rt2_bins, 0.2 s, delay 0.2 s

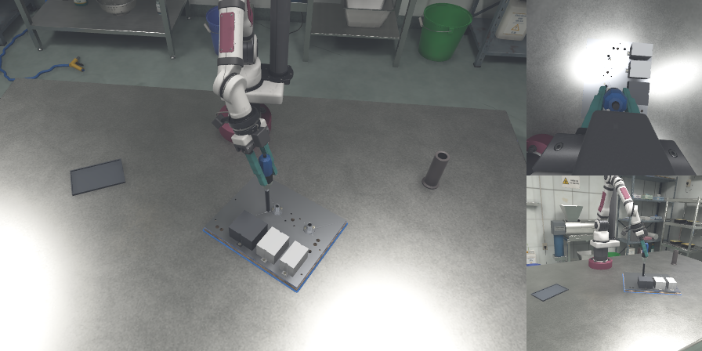R 354 107 178, 18 35 -92, 86 -51 -3, 30. Camera 1034 167 965, -65 -7 -76, -10 99 0

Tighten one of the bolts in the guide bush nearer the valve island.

0 127 129 127 128 128 128 253
